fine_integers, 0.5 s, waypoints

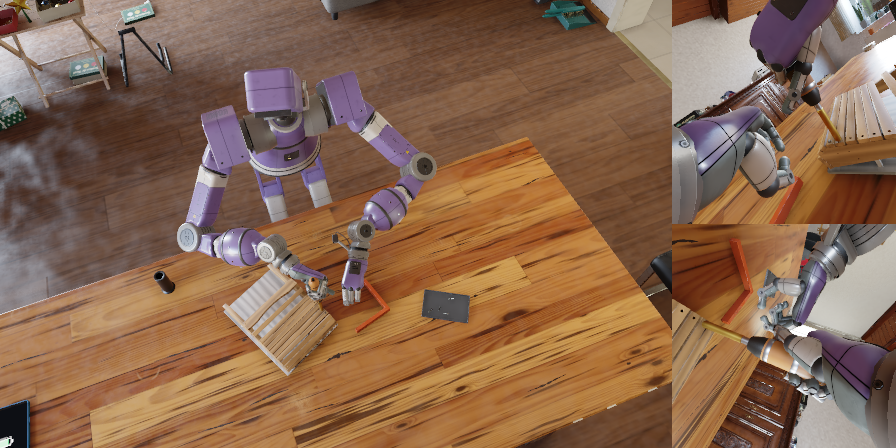R 583 -91 960, 91 -17 -37, 16 99 -4, 0, tips 66 96 79, 21 31 75, 5 28 62, -11 27 54. L 555 7 866, 40 -23 -89, -77 44 -46, 3, tips 17 -34 107, 18 -60 107, 6 -43 74, -10 -40 66. Base. Camera 1222 -160 2397, -52 12 -84, 34 94 -7
58328,-9146,95980,1329,19500,-1486,0,6578,9562,7869,2125,3115,7489,510,2804,6175,-1140,2709,5399,55517,706,86609,-14239,24626,-5945,254,1744,-3413,10658,1812,-6003,10742,606,-4331,7389,-996,-4025,6595,0,0,0

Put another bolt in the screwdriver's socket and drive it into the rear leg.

58318,-9140,95446,1357,19444,-1439,0,6438,9549,7989,2169,3206,7038,567,3016,5905,-1145,2969,5016,55566,718,86600,-14278,24604,-5912,255,1736,-3420,10657,1753,-5991,10724,576,-4318,7330,-997,-4014,6548,8,17,1
